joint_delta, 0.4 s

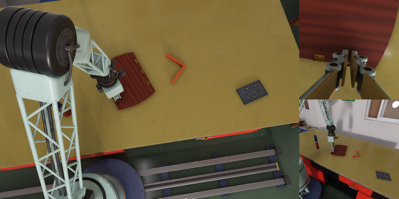R joints 20 31 136 -2 13 -129, 521 -177 44, 0 -1 -100, -93 -38 0, 6. Torso joints 25. Base. Camera 107 -308 1235, 30 -3 -95, -14 -99 -1

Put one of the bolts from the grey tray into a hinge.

R500504501499495501495 B500500500
